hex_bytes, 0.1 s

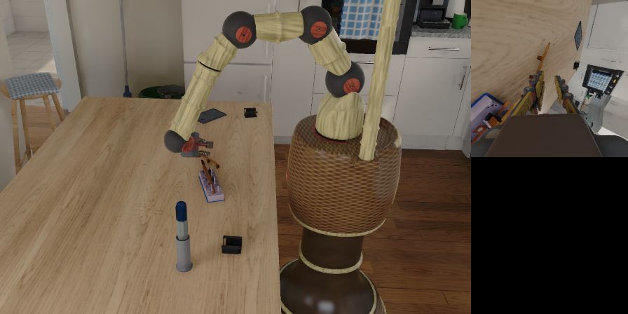R -113 871 1608, 26 53 81, 1 -84 55, 24. Base. Camera 944, 1 49 87, 100 -1 0

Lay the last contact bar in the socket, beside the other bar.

7DD7F17F58B687B679D16800800800
